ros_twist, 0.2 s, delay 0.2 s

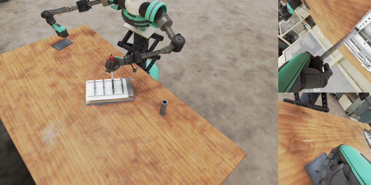R 545 -395 39, 4 2 -100, -46 89 0, 2, tips 17 34 106, 18 59 108, 6 43 74, -10 41 66, -21 39 60. L 693 265 166, 99 0 -11, 2 99 16, 0, tips 35 -64 103, 20 -38 68, 6 -36 68, -9 -32 63, -22 -31 61. Base. Camera 1405 1048 1115, -55 -39 -74, -63 77 6

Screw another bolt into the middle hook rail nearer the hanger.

right_twist: {linear: {x: 0.000, y: 0.000, z: 0.000}, angular: {x: 0.00, y: 0.00, z: 0.00}}
right_gripper: {position: 0.002}
right_thumb: {thumb_x: 0.000, thumb_y: 0.000, thumb_z: 0.000}
right_index: {index_x: 0.000, index_y: 0.000, index_z: 0.000}
right_middle: {middle_x: 0.000, middle_y: 0.000, middle_z: 0.000}
right_ring: {ring_x: 0.000, ring_y: 0.000, ring_z: 0.000}
right_little: {little_x: 0.000, little_y: 0.000, little_z: 0.000}
left_twist: {linear: {x: 0.010, y: 0.003, z: 0.000}, angular: {x: 0.00, y: 0.00, z: 0.00}}
left_gripper: {position: 0.000}
left_thumb: {thumb_x: 0.000, thumb_y: 0.000, thumb_z: 0.000}
left_index: {index_x: 0.000, index_y: 0.000, index_z: 0.000}
left_middle: {middle_x: 0.000, middle_y: 0.000, middle_z: 0.000}
left_ring: {ring_x: 0.000, ring_y: 0.000, ring_z: 0.000}
left_little: {little_x: 0.000, little_y: 0.000, little_z: 0.000}
cmd_vel: {linear: {x: 0.000, y: 0.000}, angular: {z: 0.00}}
